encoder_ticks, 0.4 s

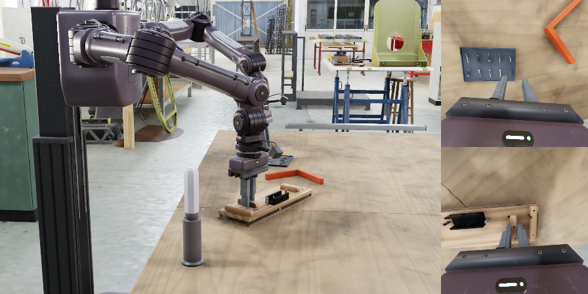R joints 90 49 -111 93 -70 0 -13, 488 -268 806, -1 1 -100, -55 -84 0, 12. L joints 104 54 -126 99 -53 3 -60, 521 270 835, 17 -12 -98, -25 -97 8, 32. Torso joints 698. Base. Camera 560 -1653 1265, -10 97 -22, 99 10 0
3077,2607,785,3102,1257,2048,1895,12,3234,2658,617,3172,1450,2078,1367,32,698,0,0,2048

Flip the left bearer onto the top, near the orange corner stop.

3088,2604,770,3102,1265,2055,1898,0,3236,2752,618,3099,1375,2121,1278,32,698,0,0,2048
